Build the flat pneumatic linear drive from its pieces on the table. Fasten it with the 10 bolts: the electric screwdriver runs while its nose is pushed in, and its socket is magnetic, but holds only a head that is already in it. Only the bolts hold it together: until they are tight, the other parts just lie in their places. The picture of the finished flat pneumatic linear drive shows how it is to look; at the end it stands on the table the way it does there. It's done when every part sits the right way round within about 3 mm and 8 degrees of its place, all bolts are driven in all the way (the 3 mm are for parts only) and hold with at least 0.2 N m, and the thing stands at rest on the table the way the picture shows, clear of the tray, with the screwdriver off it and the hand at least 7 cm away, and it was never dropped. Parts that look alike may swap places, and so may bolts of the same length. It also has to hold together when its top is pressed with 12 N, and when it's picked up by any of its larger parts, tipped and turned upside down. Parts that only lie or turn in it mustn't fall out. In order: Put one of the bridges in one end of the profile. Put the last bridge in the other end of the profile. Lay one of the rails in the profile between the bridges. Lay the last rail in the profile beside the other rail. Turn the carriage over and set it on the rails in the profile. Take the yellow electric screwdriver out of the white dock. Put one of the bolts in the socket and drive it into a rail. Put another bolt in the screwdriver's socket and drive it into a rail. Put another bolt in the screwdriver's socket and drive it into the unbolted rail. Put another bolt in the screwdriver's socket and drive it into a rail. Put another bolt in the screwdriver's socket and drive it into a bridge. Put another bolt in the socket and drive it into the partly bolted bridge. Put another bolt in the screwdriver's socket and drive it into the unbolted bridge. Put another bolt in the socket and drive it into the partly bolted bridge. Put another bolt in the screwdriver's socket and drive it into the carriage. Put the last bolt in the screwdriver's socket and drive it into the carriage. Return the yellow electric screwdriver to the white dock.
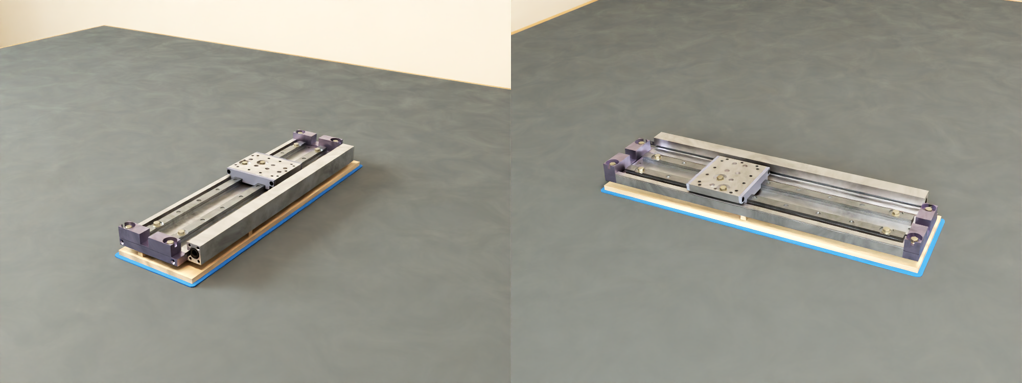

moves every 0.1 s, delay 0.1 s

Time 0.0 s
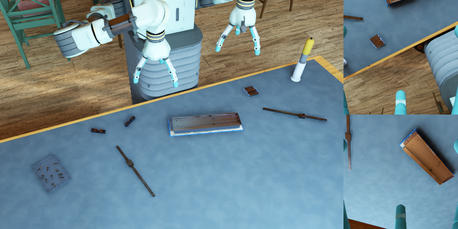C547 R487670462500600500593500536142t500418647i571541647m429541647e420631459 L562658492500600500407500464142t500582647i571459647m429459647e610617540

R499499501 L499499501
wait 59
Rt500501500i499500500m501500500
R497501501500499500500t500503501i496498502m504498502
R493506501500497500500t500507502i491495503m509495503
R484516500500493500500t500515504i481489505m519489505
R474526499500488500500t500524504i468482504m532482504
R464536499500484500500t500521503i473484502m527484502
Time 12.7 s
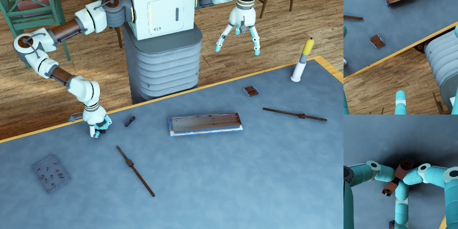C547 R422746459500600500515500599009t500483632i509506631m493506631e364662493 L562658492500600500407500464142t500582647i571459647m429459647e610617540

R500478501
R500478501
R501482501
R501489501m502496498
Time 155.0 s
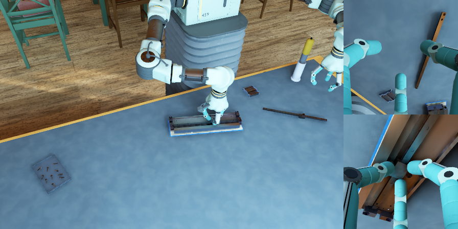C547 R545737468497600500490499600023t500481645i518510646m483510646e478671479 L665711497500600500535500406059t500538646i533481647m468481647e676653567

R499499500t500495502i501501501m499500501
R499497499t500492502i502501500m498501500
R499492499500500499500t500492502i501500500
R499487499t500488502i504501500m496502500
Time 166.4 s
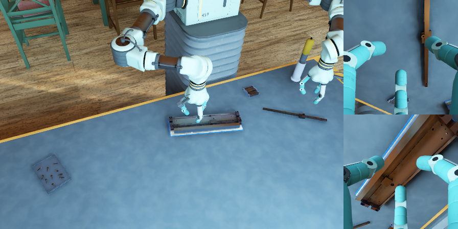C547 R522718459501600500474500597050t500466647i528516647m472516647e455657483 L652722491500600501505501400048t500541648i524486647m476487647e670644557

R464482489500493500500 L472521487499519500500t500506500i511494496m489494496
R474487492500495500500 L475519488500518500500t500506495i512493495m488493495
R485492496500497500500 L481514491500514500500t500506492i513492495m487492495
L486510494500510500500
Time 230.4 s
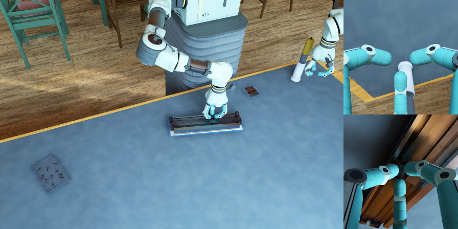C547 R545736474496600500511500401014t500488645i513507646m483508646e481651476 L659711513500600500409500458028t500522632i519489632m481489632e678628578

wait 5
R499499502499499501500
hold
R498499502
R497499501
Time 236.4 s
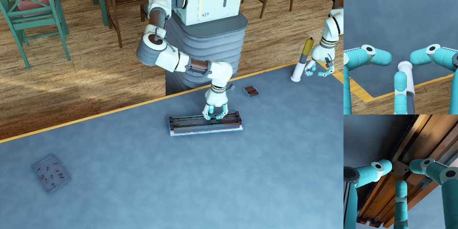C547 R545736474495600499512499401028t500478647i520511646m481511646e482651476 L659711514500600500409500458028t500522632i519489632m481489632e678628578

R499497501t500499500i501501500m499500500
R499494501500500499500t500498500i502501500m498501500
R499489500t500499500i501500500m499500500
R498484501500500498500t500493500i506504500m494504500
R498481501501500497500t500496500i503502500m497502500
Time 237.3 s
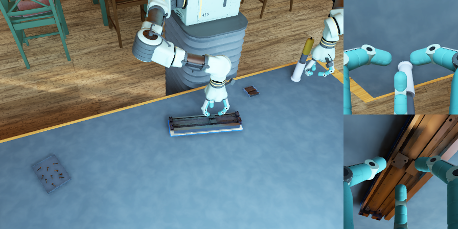C547 R544729474500600500512500401046t500468647i527515647m473515647e478647476 L659711514500600500409500458028t500522632i519489632m481489632e678628578

hold
hold
hold
hold
hold
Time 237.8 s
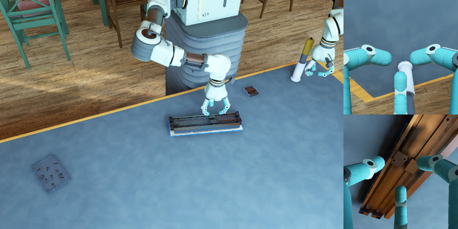C547 R544728474501600500512500401050t500467647i528516647m472516647e477647476 L659711514500600500409500458028t500522632i519489632m481489632e678628578

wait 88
R500499502t500499500i501501500m498501500
R504499506500499500500
R511499512500498500500t500496500i504502500m496502500
R521500521500497500500t500496500i504502500m496502500
R530501530500496500500t500496500i504502500m497502500
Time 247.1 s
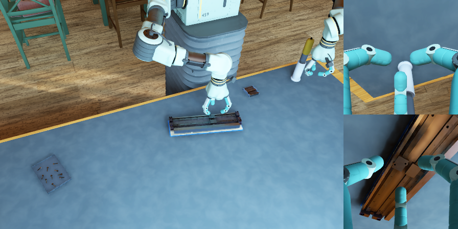C547 R547728476501600500513500401055t500464647i531518647m469518647e479647476 L659711513500600500409500458028t500522632i519489632m481489632e678628578

R538503539500494500500t500493500i506503500m495503500
R542504544500493500500t500496500i504502500
R545504546500493500500t500492500i508505500m492505500
R545503546500494500500t500496500i504502500m496502500
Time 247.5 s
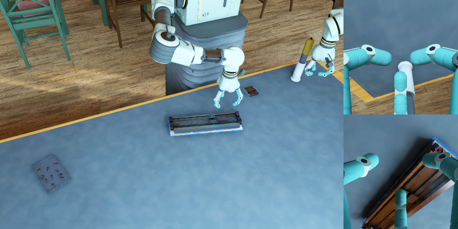C547 R561729490500600500521500402067t500458647i536521647m464521647e493649475 L659711514500600500409500458028t500522632i519489632m481489632e678628578

R545502547500494500500t500490500i508505500m492505500
R543502547500493499500t500496500i503502500m496502500
R543501547500493499500t500490500i509506500m491505500
R542501546500493499500t500496500i504502500m496502500e554511519
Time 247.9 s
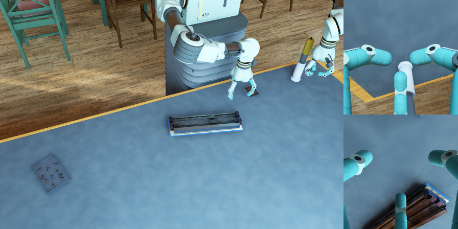C547 R578730507500600500529500404084t500450647i543525647m457525647e514651478 L659711514500600500409500458028t500522632i519489632m481489632e678628578

R540501543500494500500t500490500i509505500m491505500
R536502538500494500500t500496500i504502500m496503500
R527501528t500493500i506504500m494504500
R517501519500497499500
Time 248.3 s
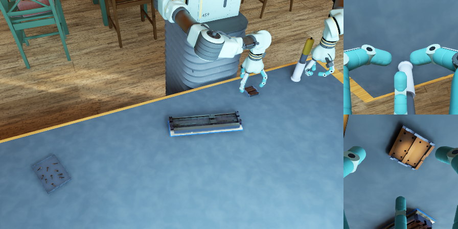C547 R593731522500600500536500407102t500441647i551529647m449530647e533654485 L659711514500600500409500458028t500522632i519489632m481489632e678628578

R507500509
hold
hold
R499499501
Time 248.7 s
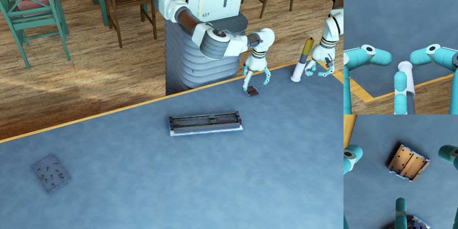C547 R596732525500600500538500407109t500437647i554531647m446531647e539655488 L659711514500600500409500458028t500522632i519489632m481489632e678628578

hold
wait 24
R499500500t500501500
R498503500t500506500i494496500m506497500
R498508500t500512500i487492500m513493500
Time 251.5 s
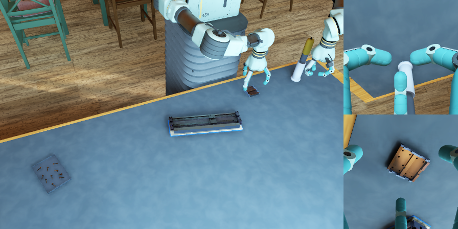C547 R596732525500600500538500407109t500437647i554531647m446531647e539655488 L659711514500600500409500458028t500522632i519489632m481489632e678628578

R497515500t500517499i479488499m520488499
R496520499t500516499i482490498m518489498
R496520499t500513498i485491497m515491497
R497515499t500490500i513507500m488507500
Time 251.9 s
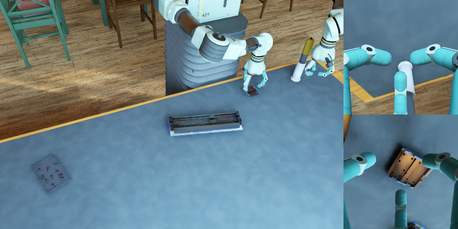C547 R595738525500600500538500407064t500457646i533519646m467519646e539658488 L659711514500600500409500458028t500522632i519489632m481489632e678628578

R498510500
R498508500i519511502m481511502
Ri507504500
Ri501501500m497502500
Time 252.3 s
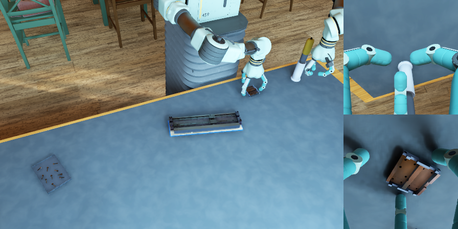C547 R595742525500600500538500407093t500445646i548527647m453527647e538661489 L659711514500600500409500458028t500522632i519489632m481489632e678628578

Rt500502500m501500500
Rt500510500i492496500m509495500
Rt500512500i490494500m511494500
Rt500512500i490494500m511494500
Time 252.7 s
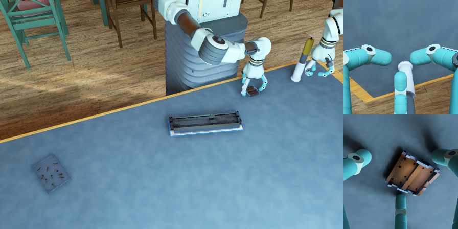C547 R595742525500600500538500407084t500451646i544526647m456525647e538662489 L659711514500600500409500458028t500522632i519489632m481489632e678628578

Rt500511500i490494500m510494500
Rt500511500i490494500m510494500
Rt500512500i501500500m510494500
Rt500512500i502502500m500501500
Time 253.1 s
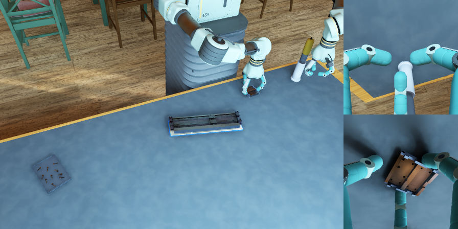C547 R595742525500600500538500407059t500466646i535519647m466519647e538662489 L659711514500600500409500458028t500522632i519489632m481489632e678628578

Rt500511500
Rt500501499i490495498m507496498
Rt500504496i481490495m516491495
Rt500510494i474486491m525486491
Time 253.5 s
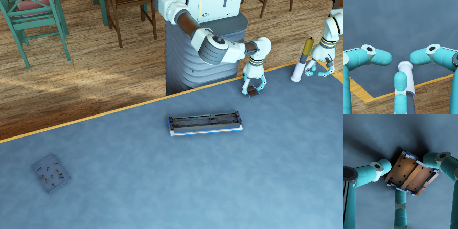C547 R595742525500600500538500407052t500475646i536519646m467517647e538661489 L659711514500600500409500458028t500522632i519489632m481489632e678628578

Rt500511495i474488491m526488490
hold
Rt500505498m525492491
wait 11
R499496501
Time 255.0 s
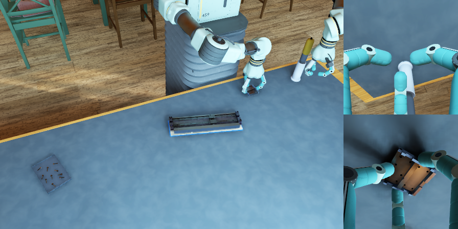C547 R595742525500600500538500407044t500481642i534514646m468512646e538661489 L659711514500600500409500458028t500522632i519489632m481489632e678628578

R499491501
R498482500t500506497m525493491
R498478500
R498478500i475493492
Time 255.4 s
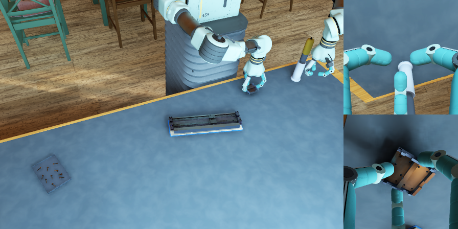C547 R595738525500600500538500407044t500481643i534513646m468511646e538660488 L659711514500600500409500458028t500522632i519489632m481489632e678628578

R498484501e498495499
hold
hold
Rm525494491
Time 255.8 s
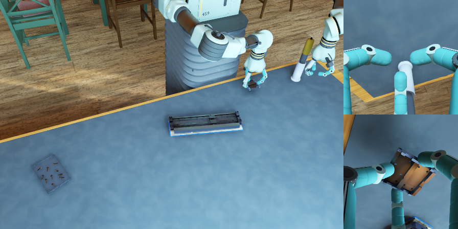C547 R595733525501600500538500407044t500481642i534514646m468511646e538656488 L659711513500600500409500458028t500522632i519489632m481489632e678627577

R499499501
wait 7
Rm526495491
Ri474493492
hold
hold
hold
hold
hold
Ri474494492
hold
hold
hold
R499498500t500504498
R499495500500502500500
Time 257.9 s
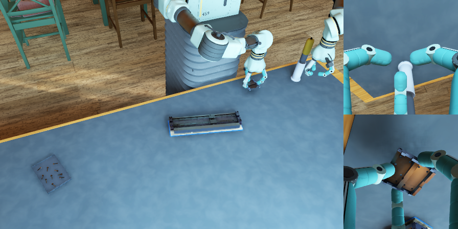C547 R595734525500600500538500407043t500482642i534514646m468511646e538656488 L659711514500600500409500458028t500522632i519489632m481489632e678627577

R499491499501505499500m526496491
R498488497501512498500
R497488494502520497500
R496491491503529496500
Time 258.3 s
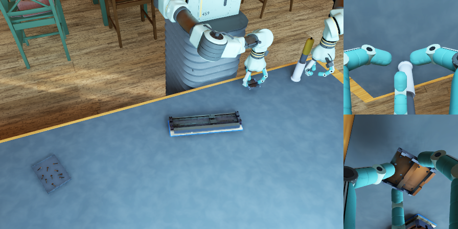C547 R595731524502600501529500404043t500482642i534514646m468512646e536656487 L659711514500600500409500458028t500522632i519489632m481489632e678627577

R495494489504535496500
R495496488505538496500
R495496488505539496500
R495497488505539496500e476522494
